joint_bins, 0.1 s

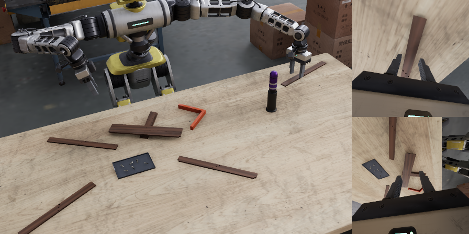R joints 117 74 -103 112 113 -87 -43, 385 -285 228, 4 28 -96, -99 14 0, 46. L joints 79 76 -100 45 103 -74 -106, 360 674 30, 0 0 -100, -95 -30 0, 46. Torso joints 342. Base. Camera 1894 -436 1139, -77 24 -59, 35 93 -7

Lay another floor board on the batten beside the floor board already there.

128 128 128 128 128 128 128 106 126 127 128 127 129 129 127 106 128 128 128 128
